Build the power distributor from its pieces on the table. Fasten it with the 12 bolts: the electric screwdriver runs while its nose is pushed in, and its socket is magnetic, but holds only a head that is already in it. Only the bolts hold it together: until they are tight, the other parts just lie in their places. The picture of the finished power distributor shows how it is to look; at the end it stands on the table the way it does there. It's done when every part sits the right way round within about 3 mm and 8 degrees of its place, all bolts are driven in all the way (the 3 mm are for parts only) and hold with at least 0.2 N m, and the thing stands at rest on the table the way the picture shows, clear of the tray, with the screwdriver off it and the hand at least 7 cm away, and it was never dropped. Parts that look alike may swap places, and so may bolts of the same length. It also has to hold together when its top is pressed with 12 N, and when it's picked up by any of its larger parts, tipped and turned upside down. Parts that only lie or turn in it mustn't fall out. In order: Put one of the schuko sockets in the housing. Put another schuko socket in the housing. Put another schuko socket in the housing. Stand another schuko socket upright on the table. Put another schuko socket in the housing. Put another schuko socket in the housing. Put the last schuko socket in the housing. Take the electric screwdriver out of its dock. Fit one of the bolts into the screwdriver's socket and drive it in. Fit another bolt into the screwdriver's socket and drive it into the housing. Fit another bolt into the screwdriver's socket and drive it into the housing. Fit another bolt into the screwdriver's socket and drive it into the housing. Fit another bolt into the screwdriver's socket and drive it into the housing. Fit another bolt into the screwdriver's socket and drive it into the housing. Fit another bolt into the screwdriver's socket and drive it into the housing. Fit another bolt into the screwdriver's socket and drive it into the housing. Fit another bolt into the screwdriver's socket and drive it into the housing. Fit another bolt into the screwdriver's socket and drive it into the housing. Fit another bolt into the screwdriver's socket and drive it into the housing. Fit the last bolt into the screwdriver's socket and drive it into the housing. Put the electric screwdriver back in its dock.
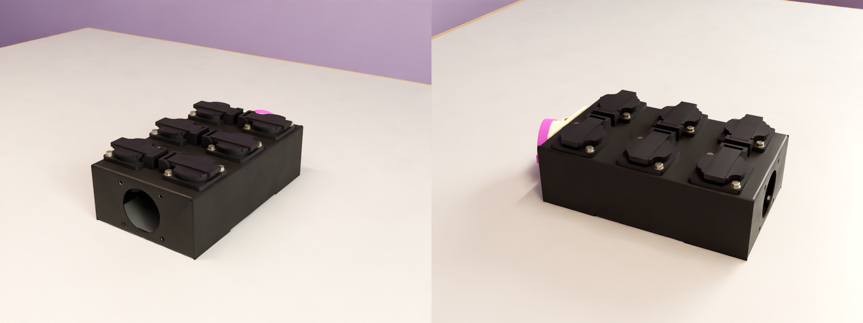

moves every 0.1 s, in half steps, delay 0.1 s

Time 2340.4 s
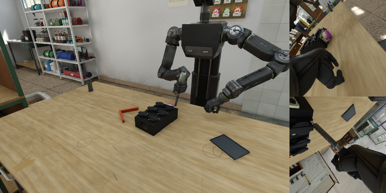C525 R536596467420498440556533424000t529554586i517531558m505526562r493523559l482523558e537606578 L595639472500600501596500473005t515473590i515448592m506463562r492466555l482467550e683565477

Ri501507488
R500500503
R501502504
hold
R501502504
Rr497514486
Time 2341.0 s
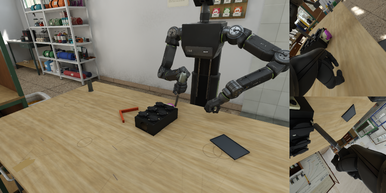C525 R536596467420498440556533424000t529554586i517531558m505526562r493523559l482523558e537606579 L595639472500600501596500473005t515473590i515448592m506463562r492466555l482467550e683565477

R502500503
R502500503r498514486
R504502502
R504500502
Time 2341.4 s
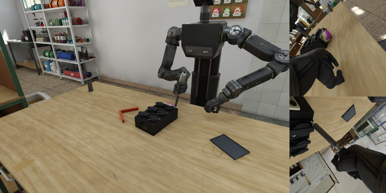C525 R536597467420498440556533424000t529554586i517531558m505526562r492523559l482523558e537606579 L595639472500600501596500473005t515473590i515448592m506463562r492466555l482467550e683565477

R502500503499500496500
R495500504500498493500
R488502504499498486500
R480504503500498480500
